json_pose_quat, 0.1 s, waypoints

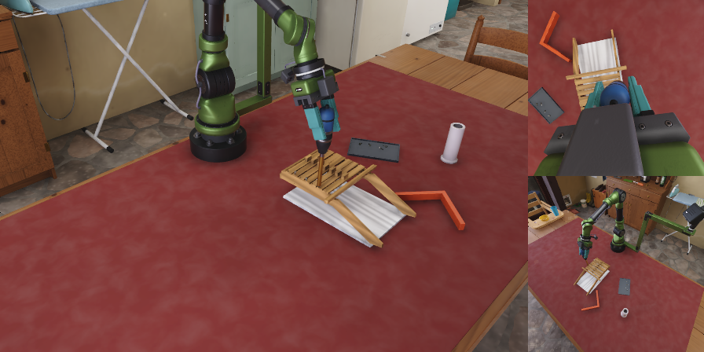R 415 -18 241, 43 1 -90, 5 -100 1, 41. Camera 985 -755 771, -59 56 -58, 69 73 1
{"arm": {"position": [0.415, -0.018, 0.241], "rotation": [0.002, -0.976, -0.025, -0.218], "gripper": 0.041}}

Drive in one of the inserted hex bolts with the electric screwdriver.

{"arm": {"position": [0.415, -0.018, 0.239], "rotation": [0.008, -0.975, -0.024, -0.221], "gripper": 0.001}}
